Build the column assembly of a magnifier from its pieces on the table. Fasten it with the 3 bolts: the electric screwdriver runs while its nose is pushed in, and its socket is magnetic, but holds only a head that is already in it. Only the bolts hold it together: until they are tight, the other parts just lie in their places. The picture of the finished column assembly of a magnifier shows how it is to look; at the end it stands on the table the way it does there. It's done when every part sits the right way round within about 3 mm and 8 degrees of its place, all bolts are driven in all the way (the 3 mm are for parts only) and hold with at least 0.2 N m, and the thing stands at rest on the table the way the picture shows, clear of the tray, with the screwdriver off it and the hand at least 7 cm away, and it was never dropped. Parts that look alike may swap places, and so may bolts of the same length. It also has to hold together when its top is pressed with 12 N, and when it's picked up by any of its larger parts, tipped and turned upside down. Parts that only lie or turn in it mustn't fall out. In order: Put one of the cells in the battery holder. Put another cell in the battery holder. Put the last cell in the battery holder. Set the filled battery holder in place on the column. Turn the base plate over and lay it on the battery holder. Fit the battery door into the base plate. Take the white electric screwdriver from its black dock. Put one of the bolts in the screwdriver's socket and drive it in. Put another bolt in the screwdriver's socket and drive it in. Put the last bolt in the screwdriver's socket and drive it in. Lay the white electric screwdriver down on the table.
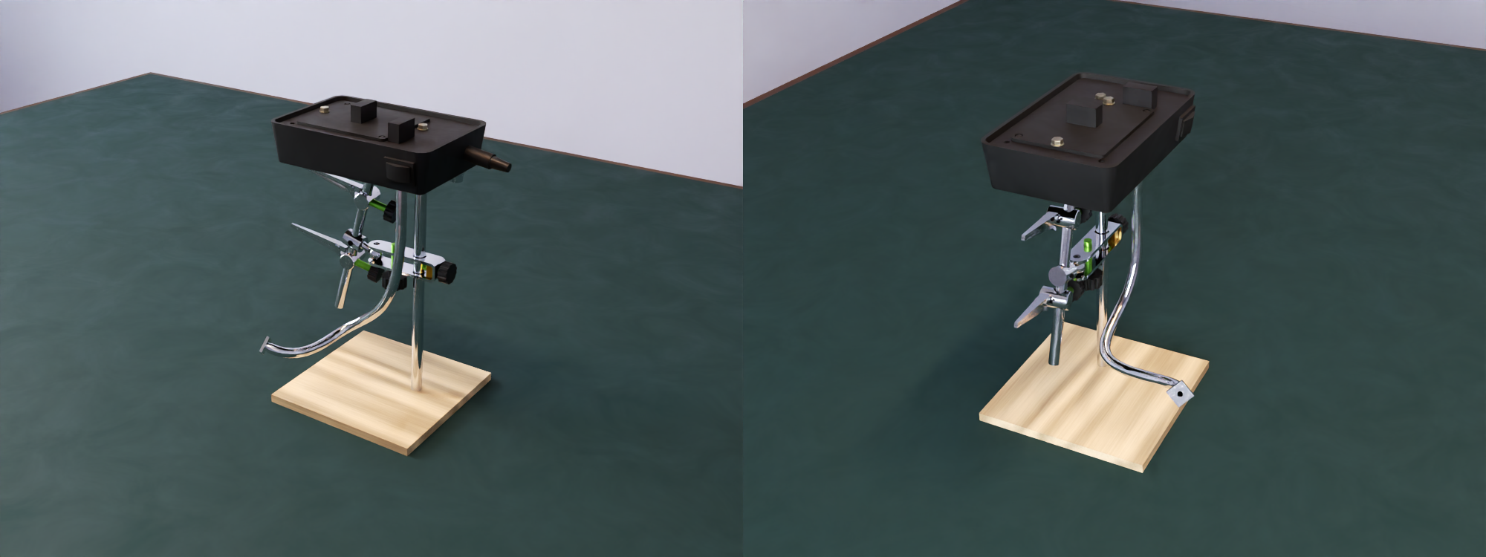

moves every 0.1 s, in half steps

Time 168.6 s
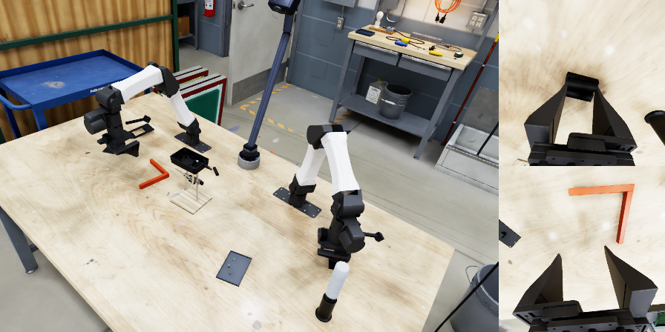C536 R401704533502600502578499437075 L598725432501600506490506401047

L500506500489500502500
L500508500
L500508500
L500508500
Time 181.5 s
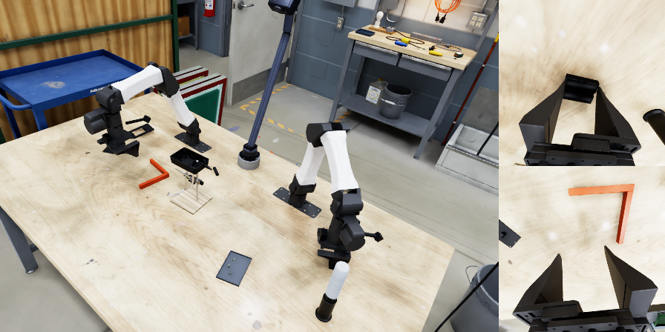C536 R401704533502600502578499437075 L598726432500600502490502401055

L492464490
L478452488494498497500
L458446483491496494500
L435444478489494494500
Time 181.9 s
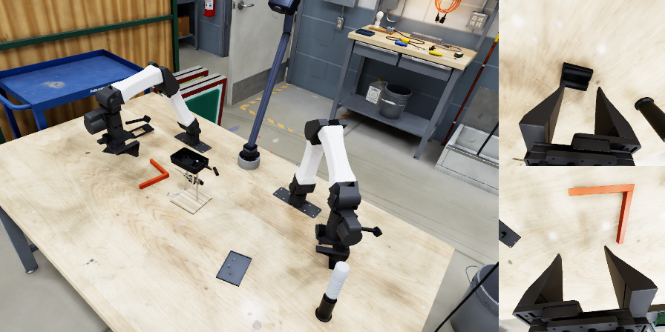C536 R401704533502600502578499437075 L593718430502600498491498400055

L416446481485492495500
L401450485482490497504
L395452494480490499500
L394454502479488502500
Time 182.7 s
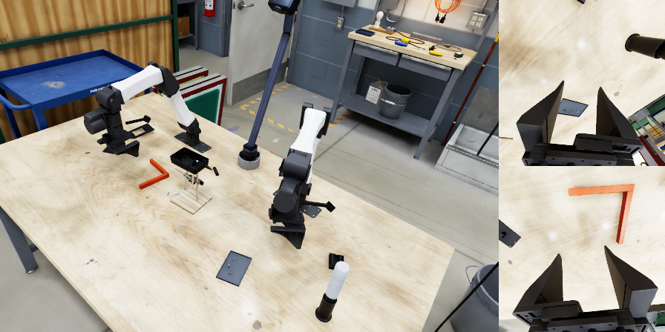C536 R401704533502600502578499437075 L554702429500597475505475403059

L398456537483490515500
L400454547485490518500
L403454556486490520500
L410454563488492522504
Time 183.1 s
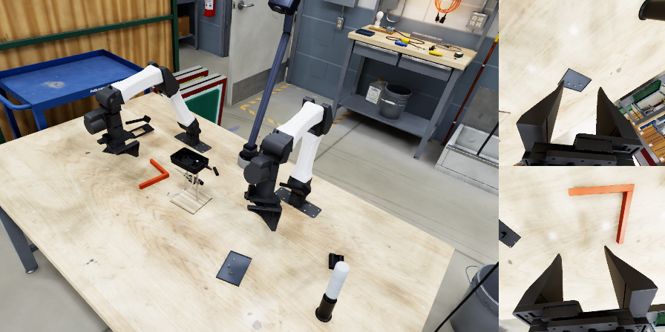C536 R401704533502600502578499437075 L534694438491593465514467407059

L415456566490492525500
L420456573493492527500
L425458580495492528500
L430458587497492530500
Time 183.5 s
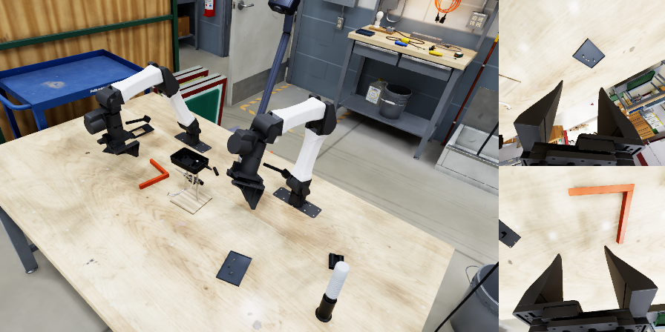C536 R401704533502600502578499437075 L517686452476589460525466409063

L433460590501494531500
L439458591505494531500
L447458594507494532500
L456458600509496532500
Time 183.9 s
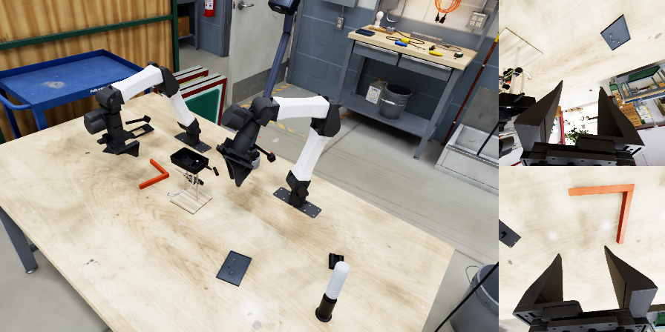C536 R401704533502600502578499437075 L504679470459583461535475410063

L463460605513496533500
L471460607517496531500
L479458606519498530500
L481464606522500526504
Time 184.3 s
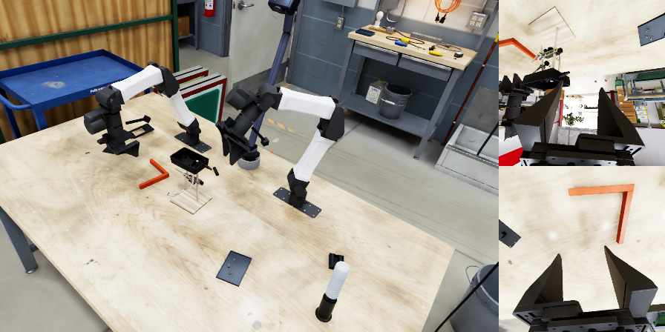C536 R401704533502600502578499437075 L498672491443576469540493409063

L478476602524502516500
L469494596522504504497
L456512588517508493500
L447532584518512481500
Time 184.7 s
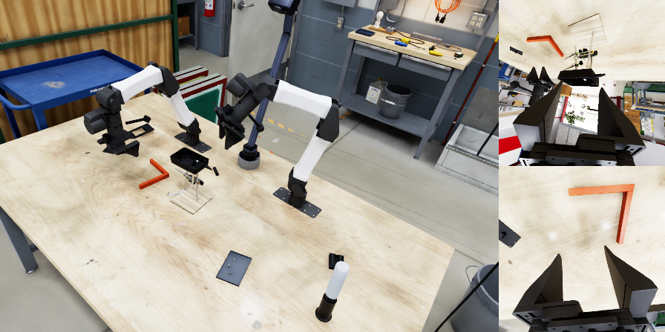C536 R401704533502600502578499437075 L491670510439577482537509408064

L445550582515512472500
L449560582513512470500
L457568584512514468500
L465572583512512468500
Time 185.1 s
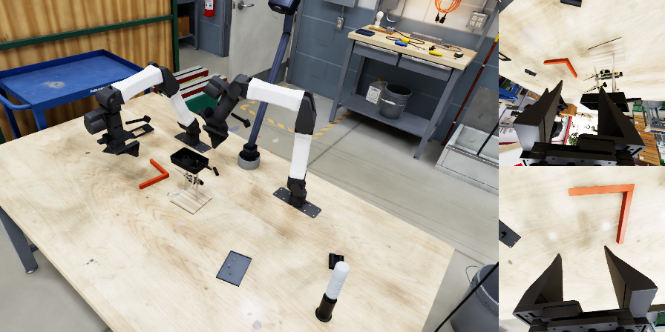C536 R401704533502600502578499437075 L481681526454589495531511406064

L473578583512510468500
L486586577510506465500
L503594563507502463500
L520598548503496460500
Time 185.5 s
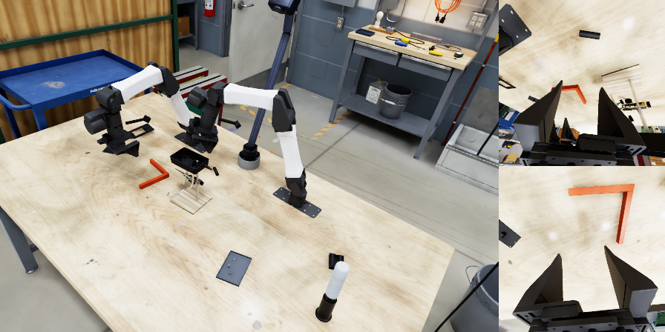C536 R401704533502600502578499437075 L478697540475597502530510405064

L535602535501490460500
L539594523498488463500
L536578512499490471500
L525558508500492480500
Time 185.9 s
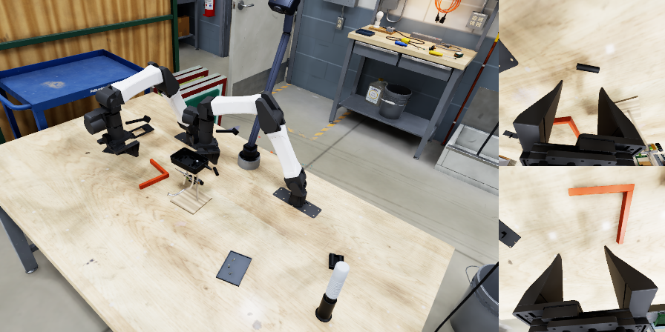C536 R401704533502600502578499437075 L484715545498600501538502407064

L515536505500496488500
L508522503
L506512503
hold
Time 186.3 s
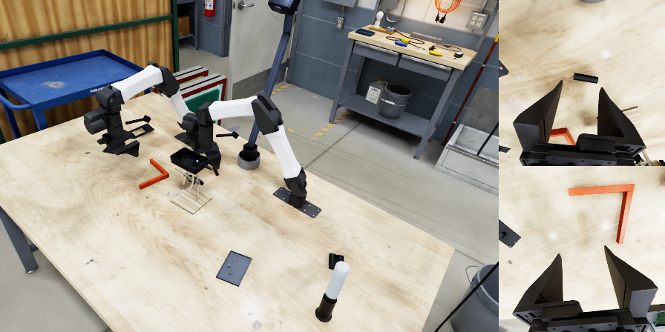C536 R401704533502600502578499437075 L486719545502600501539500408064

hold
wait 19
L502506500
L501506496502498500503
L503510496
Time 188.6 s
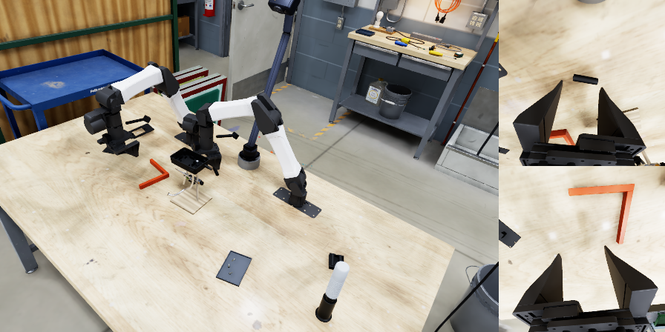C536 R401704533502600502578499437075 L486720545502600501540500408067

L503514494502500500495
L501518494
L501520494
L501518496
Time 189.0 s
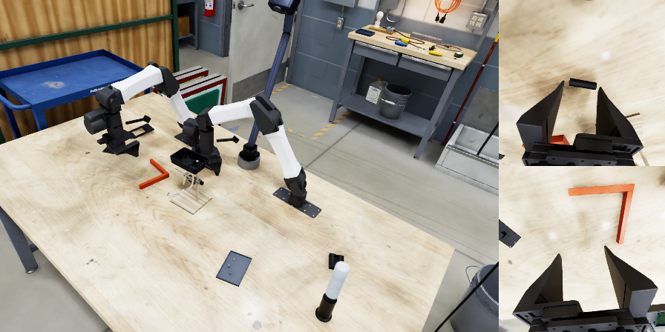C536 R401704533502600502578499437075 L486725544503600501540500408059

L502514500
L502510502502500500500
L500506500
hold
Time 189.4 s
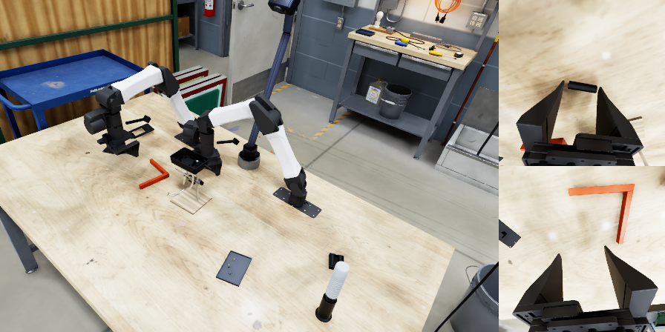C536 R401704533502600502578499437075 L486726544502600502540501408059

hold
L500502500500500500480
hold
L500502498
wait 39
L498496500
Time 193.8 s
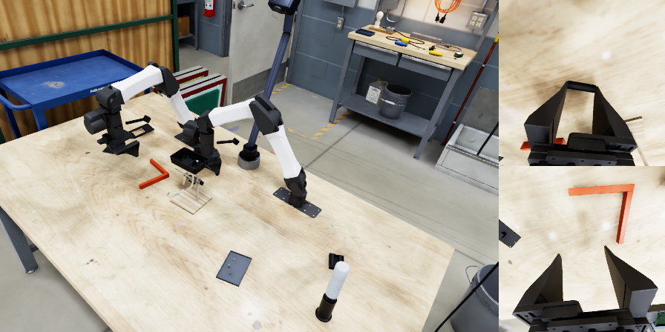C536 R401704533502600502578499437075 L487726544502600502540500408048

L494482497502500502500
L489464502503500507500
L483448505506498511500
L472430511511496518500
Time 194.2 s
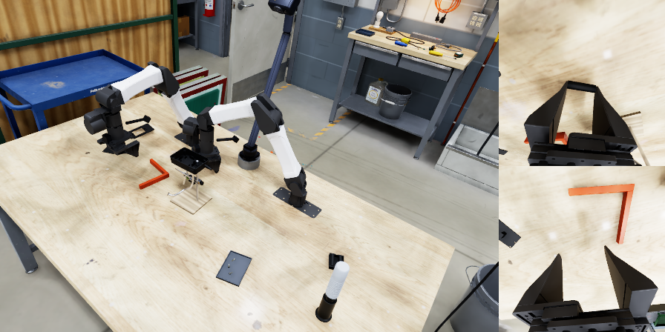C536 R401704533502600502578499437075 L485722544500600503540503408048

L460414519514496527500
L453404524516496533500
L451396524520496538500
L456394521522496538500
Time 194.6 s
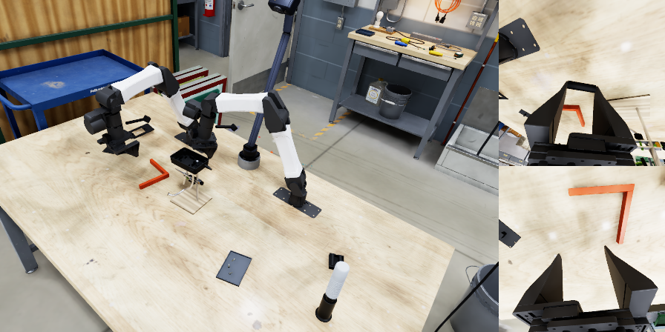C536 R401704533502600502578499437075 L477704548479597513540521411048

L460396507520492536500
L464402484517490529500
L469408456516488525500
L475414433514484523500
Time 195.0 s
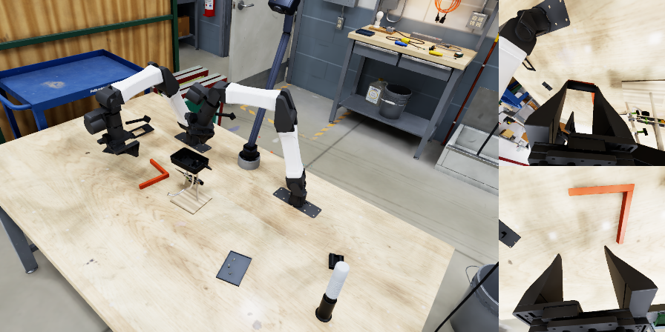C536 R401704533502600502578499437075 L469687545460589522539539417048

L486422418513482521500
L493426413511480518500
L499426411509480518500
L504426407509480520500
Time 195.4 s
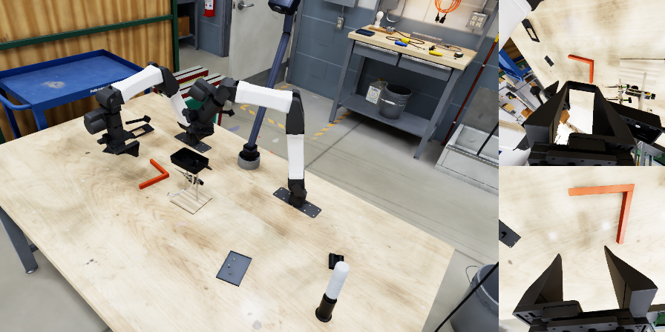C536 R401704533502600502578499437075 L467673528446582522545550426048

L508424408507482519500
L514428407507480519500
L520434410505480519500
L523448406503478517500
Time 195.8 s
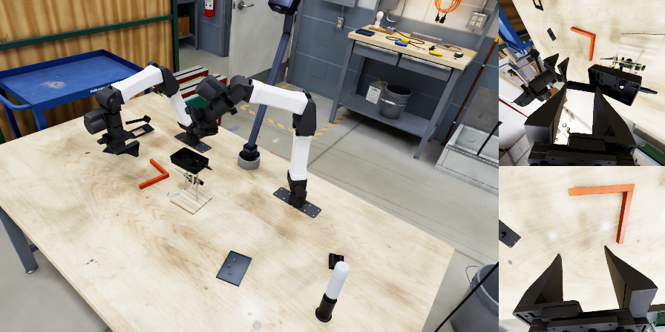C536 R401704533502600502578499437075 L469660510434573517548558435048

L523466406502474511500
L519494404501470504500
L518520398503468496500
L521536394506466491500
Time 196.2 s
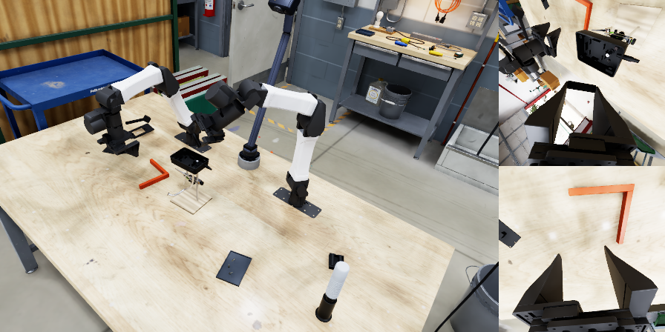C536 R401704533502600502578499437075 L473658490430571504559560446048

L527536393506464491500
L530536398506464491500
L536538399506464491500
L543538404506464491500
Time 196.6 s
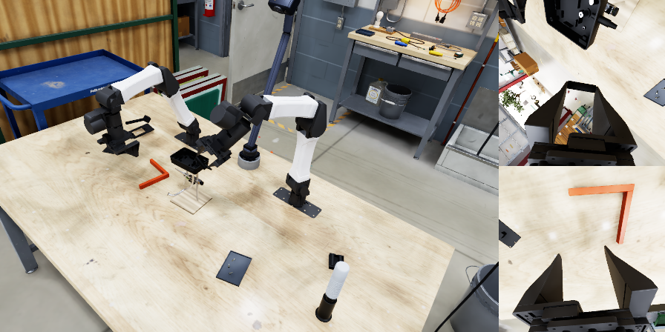C536 R401704533502600502578499437075 L479666470436576490574558464048

L550542403508464489500
L555544406508464489500
L561542409508464491500
L570544415508462491500
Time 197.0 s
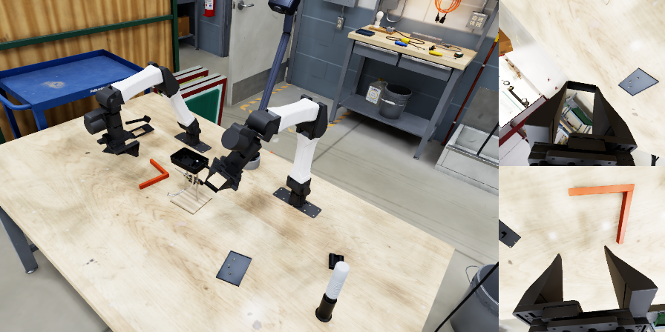C536 R401704533502600502578499437075 L489674451445581479583553487048

L575544418510462492500
L581544423510464492500
L584542427510464492500
L589544434510462492500
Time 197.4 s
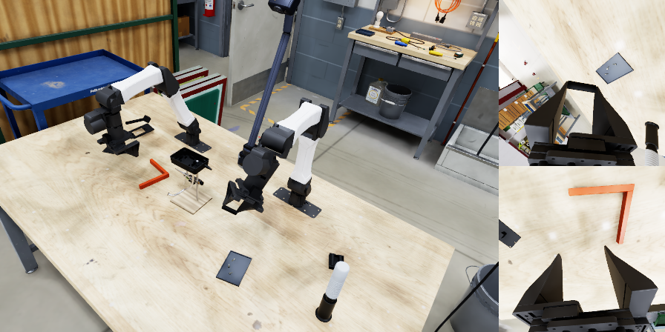C536 R401704533502600502578499437075 L505682436456585472587549511048

L592548437511462494500
L595548444511462494500
L598546448511462494500
L601542457513462494500
